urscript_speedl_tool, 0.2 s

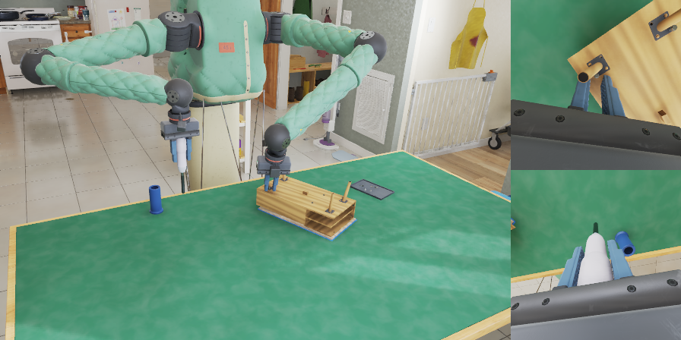R -223 535 1256, 0 100 0, -89 0 -45, 35. L 69 675 1334, -7 97 22, 99 5 10, 17. Base. Camera 766, 1 42 91, 100 -2 0

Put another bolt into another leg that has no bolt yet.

speedl(in_tool([0.000, 0.000, 0.000, 0.00, 0.00, 0.00]), a=5) # right
rq_move(254) # right
speedl(in_tool([-0.004, -0.001, -0.006, 0.00, 0.00, 0.00]), a=5) # left
rq_move(216) # left
set_base([0.000, 0.000, 0.00])
